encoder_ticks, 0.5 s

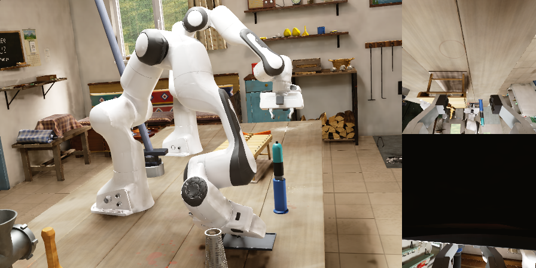R joints -18 39 -25 120 61 69 17, 473 -603 19, 19 69 -70, -96 27 0, 11. L joints -9 6 6 138 35 45 -126, 531 337 164, -5 -42 -91, 99 -11 0, 60. Camera 720 -1784 579, -26 94 -22, 97 24 -9
1839,2493,1766,3414,2746,2833,2245,11,1946,2119,2112,3622,2443,2563,611,60

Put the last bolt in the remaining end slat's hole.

1839,2493,1766,3414,2746,2833,2246,0,1946,2119,2112,3622,2443,2563,611,60
